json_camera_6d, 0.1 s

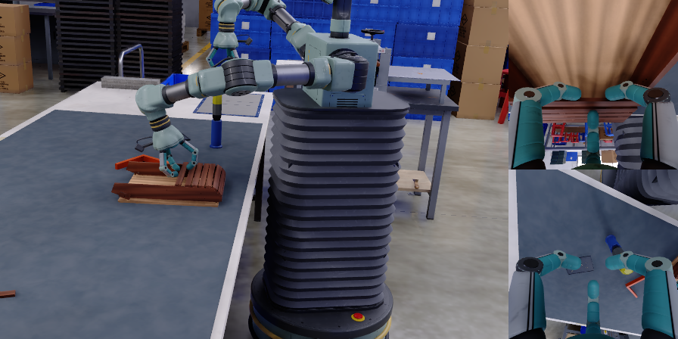R -111 -370 2201, -5 94 33, -23 31 -92, 40, tips 0 -28 133, 24 14 133, -24 14 132. L -221 8 1768, 34 88 33, -48 -14 87, 39, tips 0 28 132, 24 -14 133, -24 -14 133. Base. Camera 652, 5 -94 -33
{"right": {"position": [-0.111, -0.370, 2.201], "rotation": [0.971, 0.122, -0.204, -0.233, 0.306, -0.923], "gripper": 0.040, "thumb": [0.000, -0.028, 0.133], "index": [0.024, 0.014, 0.133], "middle": [-0.024, 0.014, 0.132]}, "left": {"position": [-0.221, 0.008, 1.768], "rotation": [-0.809, 0.452, -0.376, -0.479, -0.135, 0.868], "gripper": 0.039, "thumb": [0.000, 0.028, 0.132], "index": [0.024, -0.014, 0.133], "middle": [-0.024, -0.014, 0.133]}, "base": [0.000, 0.000, 0.000]}

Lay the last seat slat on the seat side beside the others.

{"right": {"position": [-0.111, -0.370, 2.201], "rotation": [0.971, 0.121, -0.205, -0.233, 0.307, -0.923], "gripper": 0.040, "thumb": [0.000, -0.028, 0.133], "index": [0.023, 0.013, 0.133], "middle": [-0.024, 0.014, 0.133]}, "left": {"position": [-0.221, 0.007, 1.768], "rotation": [-0.809, 0.453, -0.375, -0.479, -0.136, 0.867], "gripper": 0.054, "thumb": [0.000, 0.036, 0.138], "index": [0.033, -0.019, 0.141], "middle": [-0.034, -0.019, 0.142]}, "base": [0.000, 0.000, 0.000]}
